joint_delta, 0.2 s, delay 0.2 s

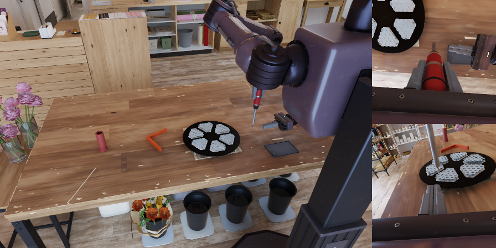R joints 44 35 -99 61 2 56 -132, 447 -40 874, 1 98 -18, 99 -3 -13, 0. L joints 106 12 -117 95 -66 13 -8, 462 24 1051, 0 1 -100, 0 -100 -1, 29. Torso joints 873. Base. Camera -520 563 1644, 80 -16 -58, -20 -98 -1

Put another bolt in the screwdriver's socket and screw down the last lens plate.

R533558513626348320711509 L478526437394538523377471 T502
